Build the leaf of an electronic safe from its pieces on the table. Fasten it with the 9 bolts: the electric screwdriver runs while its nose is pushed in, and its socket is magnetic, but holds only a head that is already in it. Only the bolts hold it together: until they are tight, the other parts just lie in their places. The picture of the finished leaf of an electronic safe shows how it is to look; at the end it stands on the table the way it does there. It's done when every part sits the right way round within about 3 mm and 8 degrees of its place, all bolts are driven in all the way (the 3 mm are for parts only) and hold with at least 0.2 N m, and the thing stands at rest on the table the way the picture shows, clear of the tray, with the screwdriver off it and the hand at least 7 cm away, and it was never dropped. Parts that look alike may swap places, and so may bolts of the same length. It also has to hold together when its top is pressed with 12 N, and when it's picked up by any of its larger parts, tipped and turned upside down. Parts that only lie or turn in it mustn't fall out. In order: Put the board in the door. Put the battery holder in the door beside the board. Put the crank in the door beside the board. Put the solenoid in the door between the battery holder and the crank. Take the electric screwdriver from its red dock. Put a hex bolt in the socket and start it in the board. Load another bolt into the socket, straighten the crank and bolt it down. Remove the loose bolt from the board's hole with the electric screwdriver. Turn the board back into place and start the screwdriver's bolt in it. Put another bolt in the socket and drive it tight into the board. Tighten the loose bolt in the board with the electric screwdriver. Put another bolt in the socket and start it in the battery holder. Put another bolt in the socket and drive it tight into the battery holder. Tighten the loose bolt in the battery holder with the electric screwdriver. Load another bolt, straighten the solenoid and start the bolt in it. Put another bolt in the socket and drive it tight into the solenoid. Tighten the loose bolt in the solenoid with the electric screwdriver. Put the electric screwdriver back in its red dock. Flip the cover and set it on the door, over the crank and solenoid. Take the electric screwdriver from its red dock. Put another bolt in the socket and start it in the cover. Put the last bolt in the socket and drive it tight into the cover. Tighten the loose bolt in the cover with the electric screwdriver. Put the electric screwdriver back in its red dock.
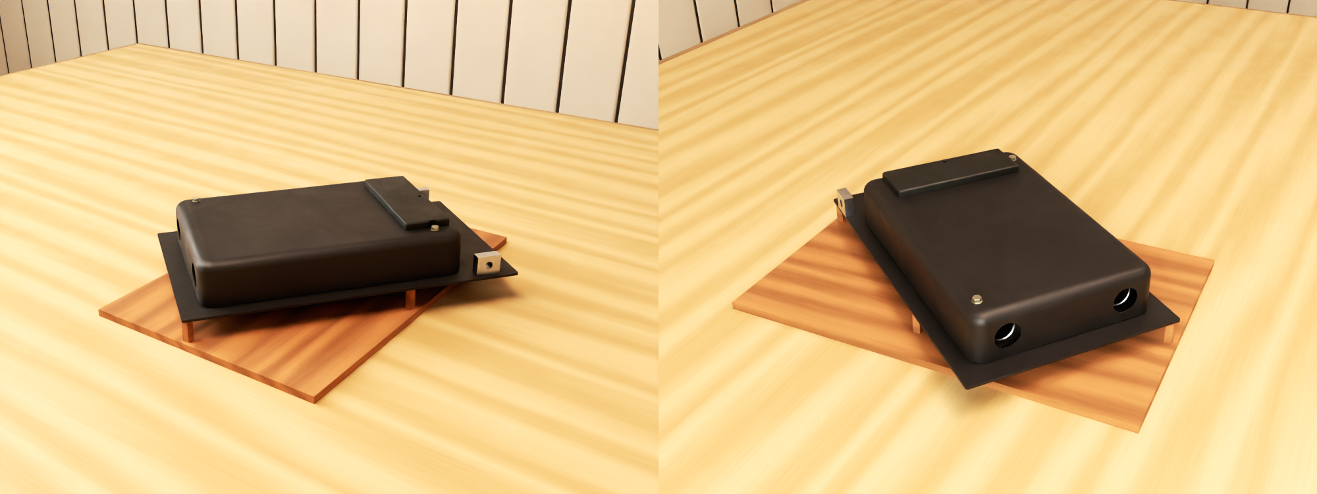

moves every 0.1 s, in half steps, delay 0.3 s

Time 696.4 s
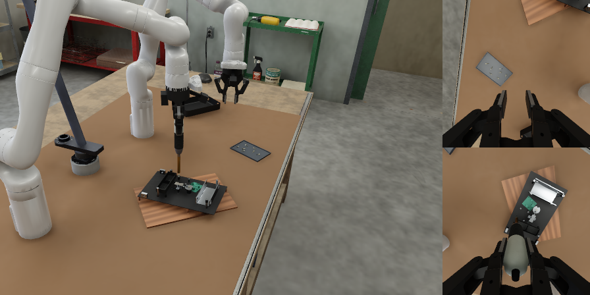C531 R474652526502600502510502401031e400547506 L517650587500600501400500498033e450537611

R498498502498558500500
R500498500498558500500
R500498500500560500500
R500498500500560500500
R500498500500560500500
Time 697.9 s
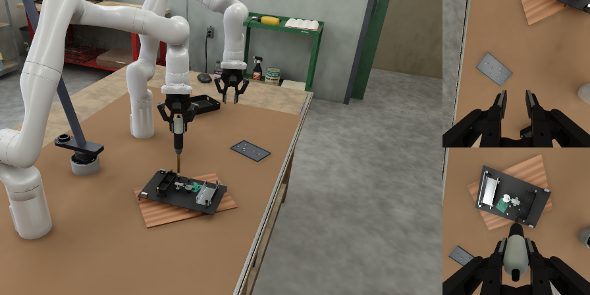C531 R473652526502600498400502499031e395558525 L517650587500600501400500498033e450537611

R498500500500560502500e504556559
R502498500500558500500e509558556
R502500500500554500500
R500500500500540502500
R500502500500520502500
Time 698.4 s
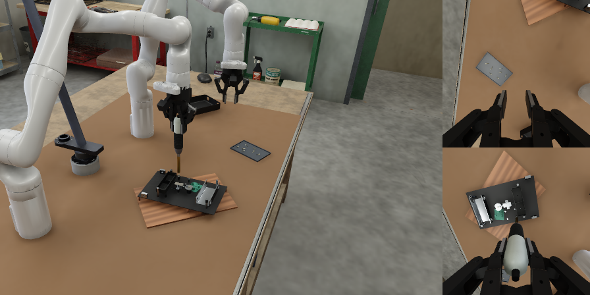C531 R473652526501600498415502552031e395566535 L517650587500600501400500498033e450537611

R502504498
R500504500
hold
hold
hold
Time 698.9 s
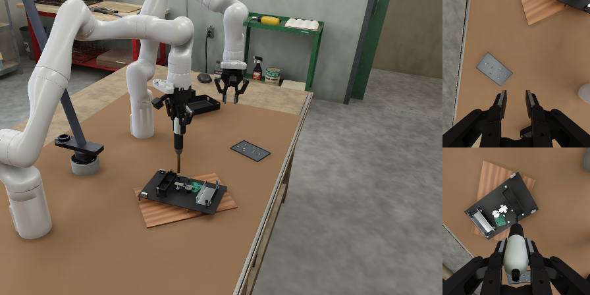C531 R474653526499600497433502575031e397572540 L517650587500600501400500498033e450537611

hold
hold
R500500500
hold
hold
R500498500
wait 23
R500500500
R500502500
R500506500
R500506500
R500504500
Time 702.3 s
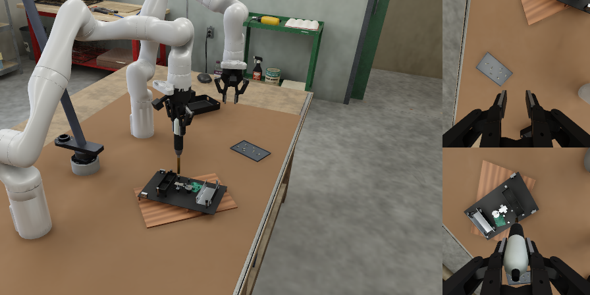C531 R474653526499600497433502574031e397572540 L517650587500600501400500498033e450537611

R500502500
R500504500
hold
R500502500
R500498500
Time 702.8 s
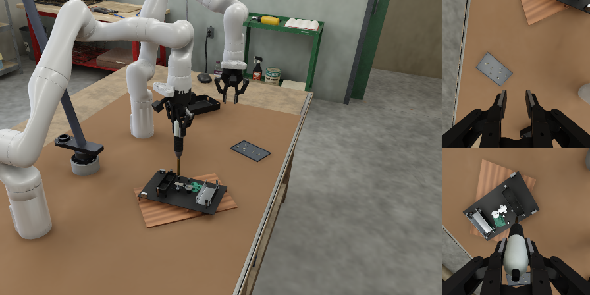C531 R474655526499600497433502574031e397573540 L517650587500600501400500498033e450537611

hold
hold
hold
hold
hold
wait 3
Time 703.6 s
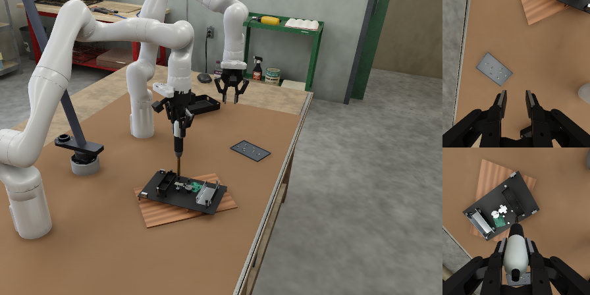C531 R474655526499600497433502574031e397573540 L517650587500600501400500498033e450537611

hold
hold
hold
hold
hold
